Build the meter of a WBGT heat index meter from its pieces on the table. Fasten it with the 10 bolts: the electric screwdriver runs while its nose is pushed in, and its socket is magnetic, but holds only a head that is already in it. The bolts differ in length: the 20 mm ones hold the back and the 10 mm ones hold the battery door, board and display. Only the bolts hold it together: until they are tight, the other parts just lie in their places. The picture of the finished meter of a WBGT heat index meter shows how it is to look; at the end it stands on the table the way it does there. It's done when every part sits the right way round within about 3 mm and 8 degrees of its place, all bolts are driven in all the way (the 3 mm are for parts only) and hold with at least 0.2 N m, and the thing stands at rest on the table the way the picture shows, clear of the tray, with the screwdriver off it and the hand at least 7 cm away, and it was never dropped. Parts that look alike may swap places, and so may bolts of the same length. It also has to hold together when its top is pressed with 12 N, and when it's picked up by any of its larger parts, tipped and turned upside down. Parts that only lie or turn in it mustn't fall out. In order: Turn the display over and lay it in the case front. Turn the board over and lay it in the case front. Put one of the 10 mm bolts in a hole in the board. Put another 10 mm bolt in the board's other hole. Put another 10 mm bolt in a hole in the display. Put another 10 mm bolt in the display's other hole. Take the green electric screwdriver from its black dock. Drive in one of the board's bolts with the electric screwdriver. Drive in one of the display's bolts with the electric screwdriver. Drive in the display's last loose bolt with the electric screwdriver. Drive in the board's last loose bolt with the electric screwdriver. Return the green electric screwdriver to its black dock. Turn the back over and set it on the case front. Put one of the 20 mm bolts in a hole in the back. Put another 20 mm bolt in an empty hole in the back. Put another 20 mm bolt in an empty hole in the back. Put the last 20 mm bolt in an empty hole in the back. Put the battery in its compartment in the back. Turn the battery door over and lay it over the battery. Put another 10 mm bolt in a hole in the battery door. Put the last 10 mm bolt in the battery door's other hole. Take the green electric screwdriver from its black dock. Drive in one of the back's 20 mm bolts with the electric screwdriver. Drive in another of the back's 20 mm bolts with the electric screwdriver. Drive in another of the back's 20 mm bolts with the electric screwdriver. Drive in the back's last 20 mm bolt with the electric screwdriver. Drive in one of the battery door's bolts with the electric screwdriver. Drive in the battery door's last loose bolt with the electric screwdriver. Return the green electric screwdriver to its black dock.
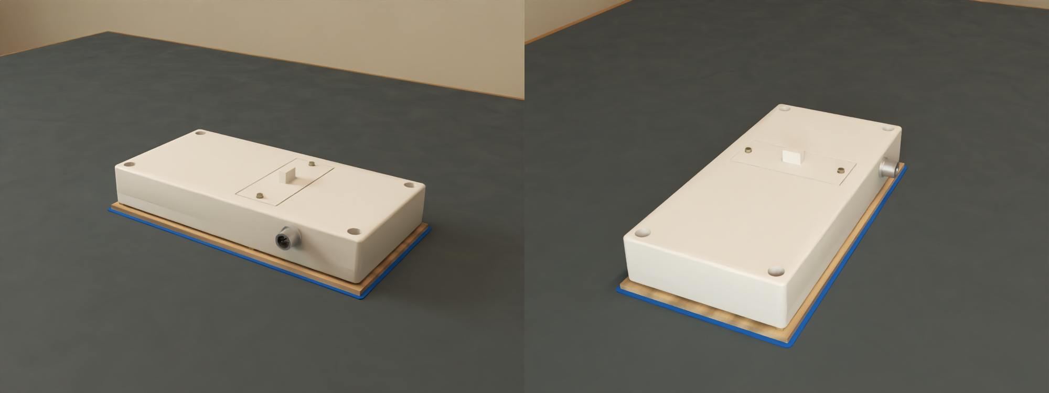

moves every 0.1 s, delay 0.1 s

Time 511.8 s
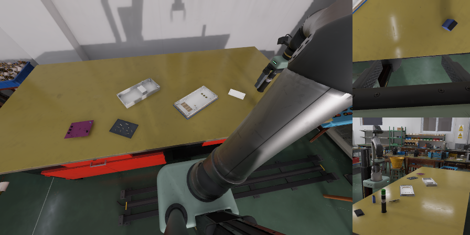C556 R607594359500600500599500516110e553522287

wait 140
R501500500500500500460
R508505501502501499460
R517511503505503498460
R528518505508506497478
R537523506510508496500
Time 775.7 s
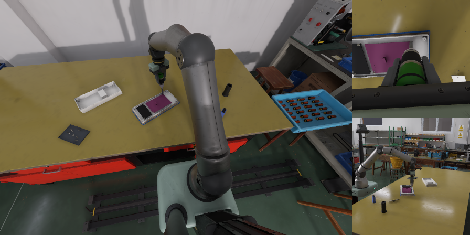C556 R475627406500600499578501563037e512543328

R500505500
hold
hold
hold
hold
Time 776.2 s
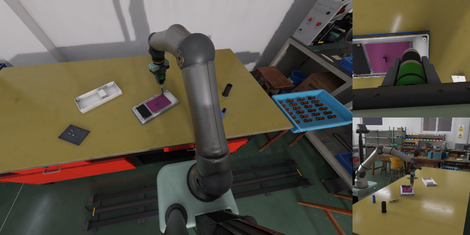C556 R475627406500600499578501563037e512543328

hold
hold
hold
hold
hold
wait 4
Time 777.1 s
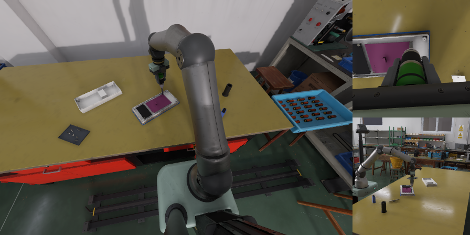C556 R475627406500600499578501563037e512543328

hold
hold
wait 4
R500504500
R500500500500498500500
R500496500500497500500
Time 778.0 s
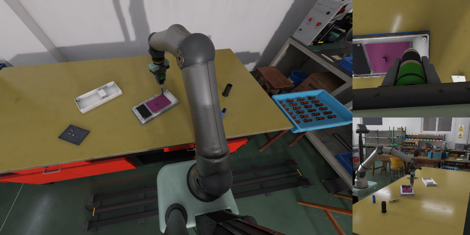C556 R475627406500600499577501563037e512543327

R500494500
R500492500
R500491500
hold
hold
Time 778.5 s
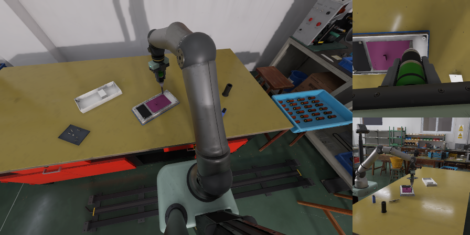C556 R475624406500600499576501565037e513542327

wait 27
R499495499
R498487499
R491481494500504500500
R480482485500510500500
R470486477500514500500
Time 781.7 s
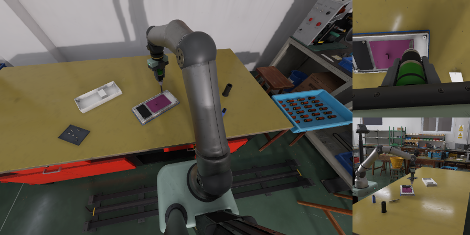C556 R474619405500600499578501563037e512541325

R465489474500516499500
R463489473500517500500
R462489473500517500500
R463489475500516500500
R465491477500515500500
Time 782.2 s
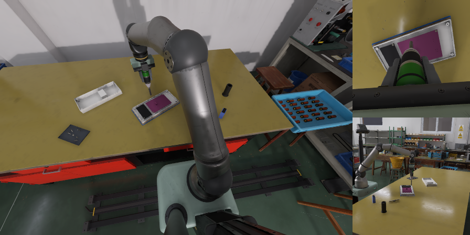C556 R453613390501600499594500534037e502537316

R473497481500513500500
R485508488500508500500
R494512495
R498506499
hold
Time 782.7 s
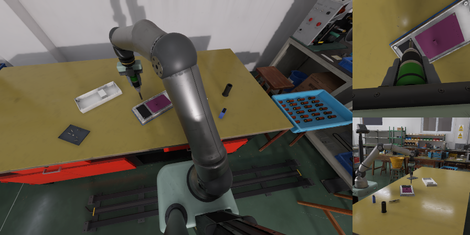C556 R443615383501600499598500519037e498538314

R500499500
hold
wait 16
R500500499
R500502499
R500503500
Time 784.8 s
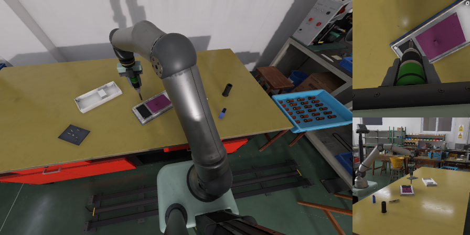C556 R443615383500600499598500519037e498538314

R501503500
R501503500
R500502499
R500502499
R500502500
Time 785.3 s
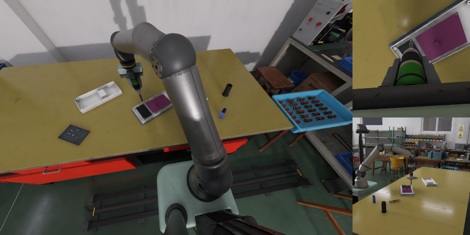C556 R443618382500600499598500519037e498538314

R500502500
R500502500
R500502499
R500503499
R500503500
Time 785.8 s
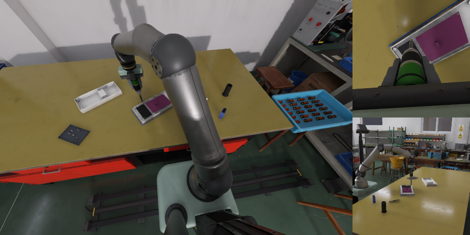C556 R443619382500600499598500519037e498538314

R500502500
R500502500
R500502499
R500503499
R500503500
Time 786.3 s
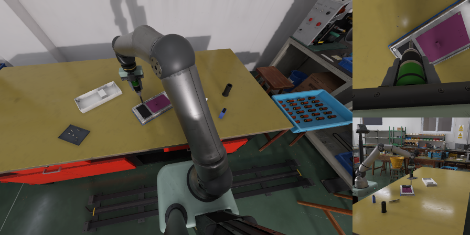C556 R443621382501600499598500519037e498539315

R500504500
R501505499
R501505499
R500504500
R500504500
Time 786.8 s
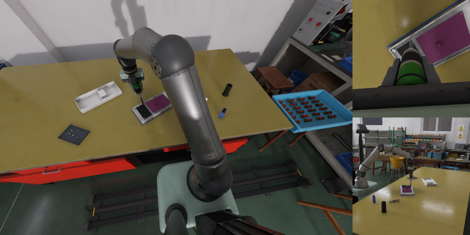C556 R443624382500600499598500519037e498539315

R500505499
hold
hold
R500503500
R500504500
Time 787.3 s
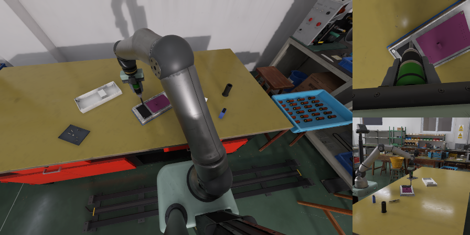C556 R443625382501600499598500519037e497539315

hold
R500504500
hold
R500504500
hold
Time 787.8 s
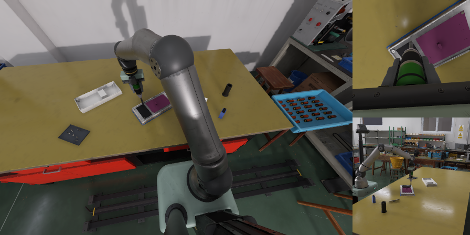C556 R443626382500600499598500519037e497539315

R500504500
hold
hold
hold
hold
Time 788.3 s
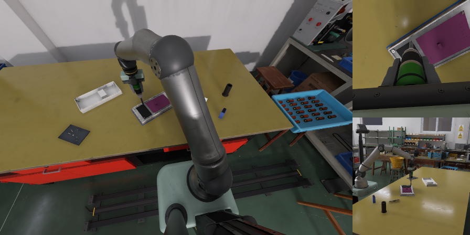C556 R443626382500600499598500519037e497539315

hold
hold
hold
R499504500
hold
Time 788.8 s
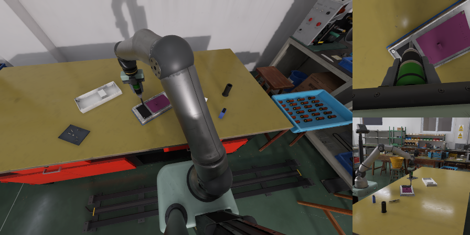C556 R443626382500600499598500519037e497539316

R499504500
hold
R500504500
hold
R500504500
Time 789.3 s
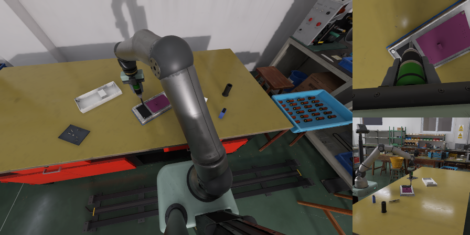C556 R443626382501600499598499519037e497539316

hold
R499505500
hold
hold
hold
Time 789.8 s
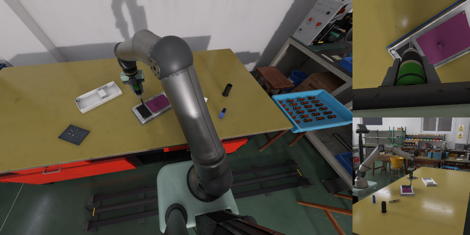C556 R443627382501600499598499519037e497540316

hold
hold
R500504500
R500505500
hold
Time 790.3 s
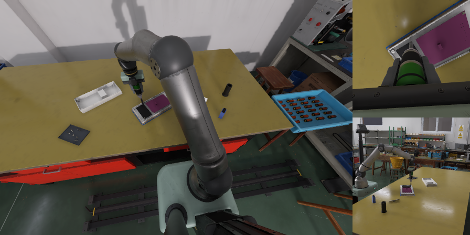C556 R443627382501600499598500520037e497540316

R499504500
hold
hold
R500505500
hold
hold
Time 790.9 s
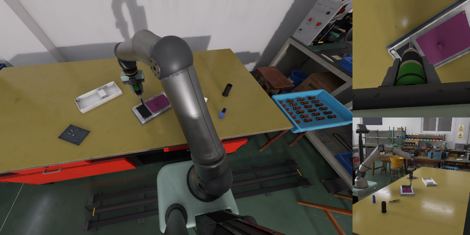C556 R443627382501600499598500519037e497540316

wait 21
R499503500
R500499500500498500500
R500496500500497500500
R500493500
R499491500500499500500
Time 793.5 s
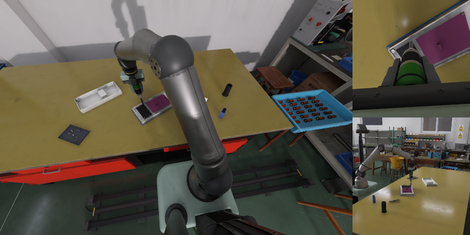C556 R443626382501600499598500521037e497539315

hold
hold
hold
hold
hold
hold
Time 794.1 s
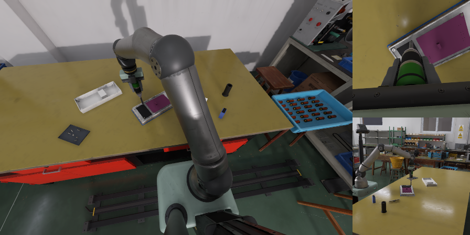C556 R443624382501600499597500522037e498539315

R500498500
R500491499
R501483496500502500500
R504480484500509501500
R507481471500516501500
R510482461500520500500
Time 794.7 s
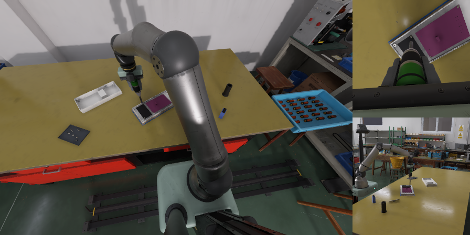C556 R445616375500600499600501509037e501533308

R510485458499522500500
R510488459499522500500
R509492463500520500500
R506501474500514500500
R503510487499507500500
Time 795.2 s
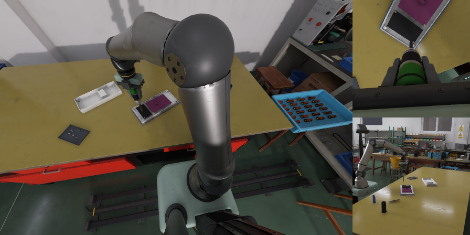C556 R450612356499600500597501475037e508525294

R501510496499503500500
R501504499
hold
hold
hold
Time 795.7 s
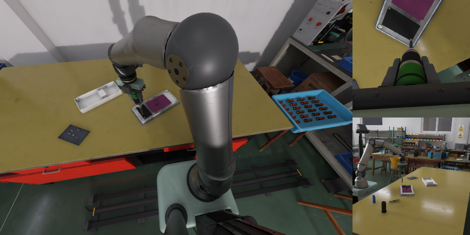C556 R450615354499600499596501470037e508525292

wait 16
R500501500
R499503499
R499505499
R500505500
R500505501
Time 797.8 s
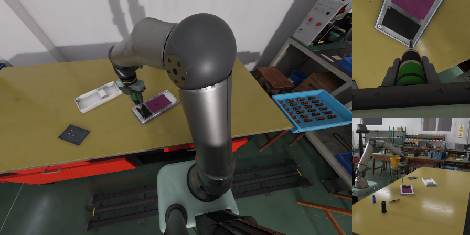C556 R450617354499600499596501471037e508525293

R500505500
R500505500
R500505500
R499504501
R499504501
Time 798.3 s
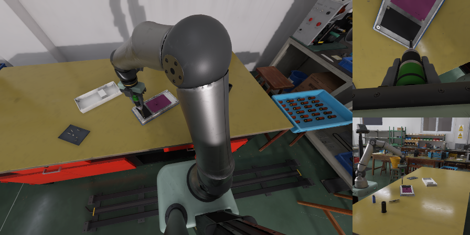C556 R450620354499600499596501471037e507525294

R500505500
R501505500
R500502500
R500500500
hold
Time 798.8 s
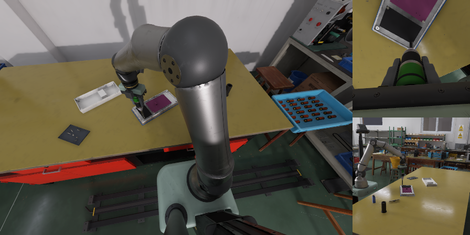C556 R450623354499600499596501470037e506526295

hold
hold
hold
hold
hold
R501499500
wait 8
R500500500
hold
hold
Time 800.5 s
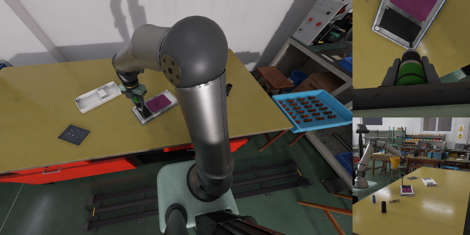C556 R450623354499600499596501471037e506526295

R501500500
hold
R500500500
hold
R500500500
hold
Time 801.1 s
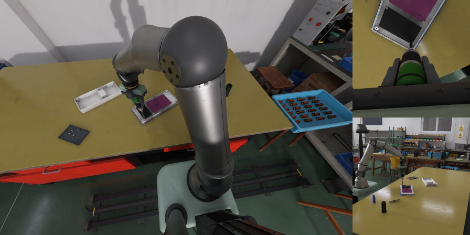C556 R450624354499600499596501470037e506526295

R500500500
hold
hold
R500500500
hold
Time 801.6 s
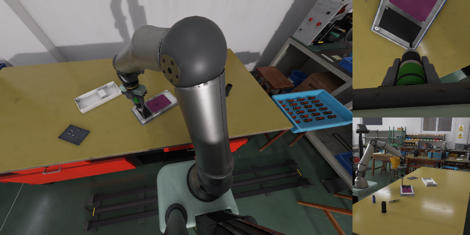C556 R450624354499600499596501471037e506526295

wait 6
R500500499
R500499498
R500499498
R500499498
R500499497
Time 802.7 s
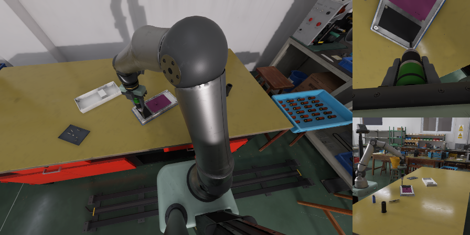C556 R450624353499600499596501470037e506526295

R499498497
hold
R500499499
hold
R500499501
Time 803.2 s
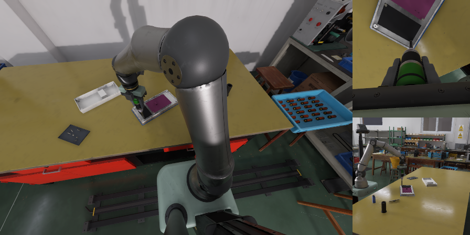C556 R450624352499600499596501471037e506526294

hold
R501499501
R501499501
R500499501
hold
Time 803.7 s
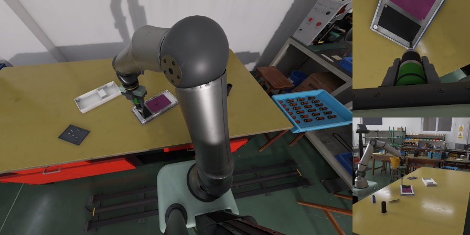C556 R450624353499600499596501470037e506526295

hold
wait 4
R500501500
R500503500
R500504500
hold
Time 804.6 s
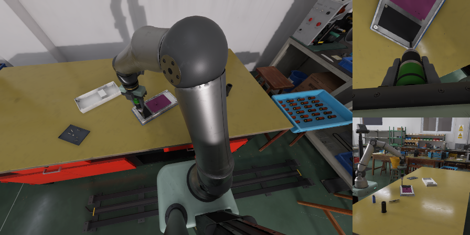C556 R450625353499600499596501471037e506526295

R500503500
R500504500
hold
R500504500
R500504500
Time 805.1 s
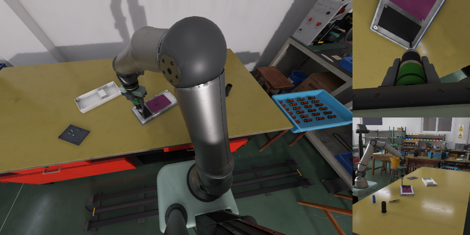C556 R450625353499600499596501471037e506526295

R500504500
R500504500
hold
R500504500
R500504500
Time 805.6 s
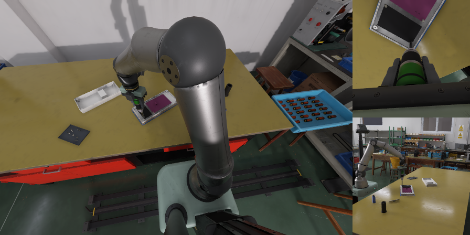C556 R450626353499600499596501471037e506526295

R500505500
hold
hold
R500504500
hold
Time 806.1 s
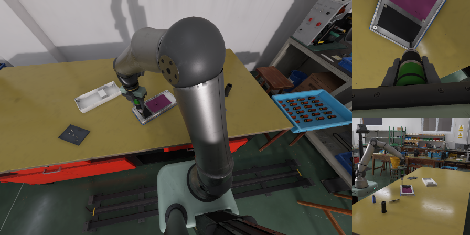C556 R450626353499600499596501471037e505526296

R500505500
hold
hold
hold
hold
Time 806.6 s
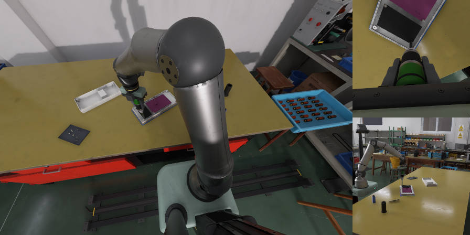C556 R450626353499600499596501471037e505526296

R500505500
hold
hold
hold
hold
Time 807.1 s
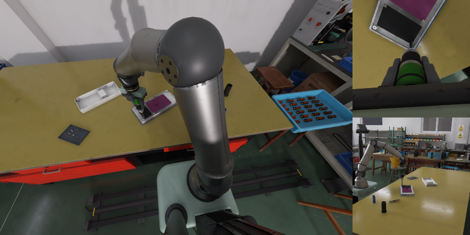C556 R450627353499600499596501471037e505526296

hold
hold
hold
hold
R500505500
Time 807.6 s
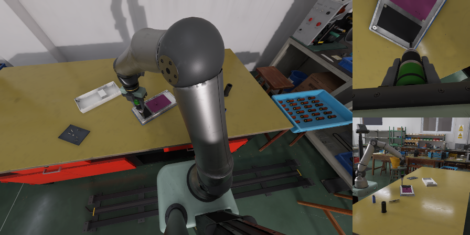C556 R450627353499600499596501471037e505526296

hold
R500504500
hold
hold
hold
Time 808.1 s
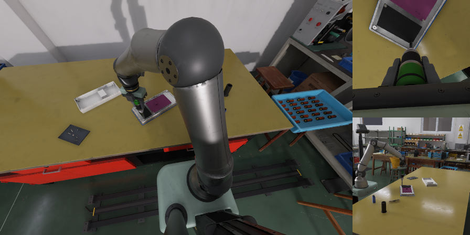C556 R450627353499600499596500471037e505526296

hold
hold
R500505500
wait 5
R500504500
R501500500500498500500
R501496499500496500500
R501493499
R501492499
R501492499
